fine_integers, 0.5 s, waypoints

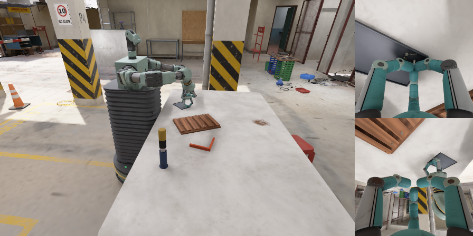R 503 -92 195, 17 54 -82, -69 66 29, 14, tips 0 -15 132, 13 7 132, -13 7 133. L 449 99 3, 5 0 -100, 98 18 5, 2, tips 0 10 131, 7 -5 131, -7 -4 130. Base. Camera 585 -1430 702, -13 88 -47, 99 14 0
50253,-9245,19491,-9586,25103,6555,1351,0,-1454,13221,1288,725,13231,-1310,720,13263,44899,9907,326,19863,23832,444,155,0,964,13126,723,-456,13098,-704,-408,13034,0,0,0

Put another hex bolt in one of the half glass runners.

50262,-9227,19517,-9582,25102,6571,1351,0,-1472,13179,1248,739,13186,-1278,737,13183,43812,9686,124,20167,23835,318,55,0,748,13018,423,-157,12898,-404,-209,12934,-2,-52,-2
